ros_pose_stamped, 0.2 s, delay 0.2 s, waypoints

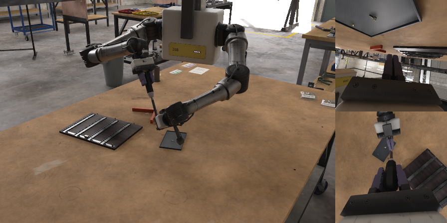R 485 -56 239, 40 47 -79, 77 -64 0, 27. L 567 40 80, -49 -58 -65, 77 -64 0, 2. Base. Camera 1660 472 705, -85 -31 -43, -35 94 2
right_pose: {position: {x: 0.4846, y: -0.0563, z: 0.2386}, orientation: {x: -0.856, y: -0.401, z: -0.296, w: 0.136}}
right_gripper: {position: 0.0270}
left_pose: {position: {x: 0.5671, y: 0.0401, z: 0.0798}, orientation: {x: 0.824, y: 0.385, z: -0.378, w: 0.174}}
left_gripper: {position: 0.0019}
base: {forward: 0.0000, left: 0.0000, turn_left: 0.000}

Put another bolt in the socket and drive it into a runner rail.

right_pose: {position: {x: 0.4846, y: -0.0570, z: 0.2392}, orientation: {x: -0.856, y: -0.401, z: -0.297, w: 0.137}}
right_gripper: {position: 0.0000}
left_pose: {position: {x: 0.5627, y: 0.0353, z: 0.0886}, orientation: {x: 0.824, y: 0.384, z: -0.378, w: 0.175}}
left_gripper: {position: 0.0004}
base: {forward: 0.0002, left: 0.0001, turn_left: -0.001}
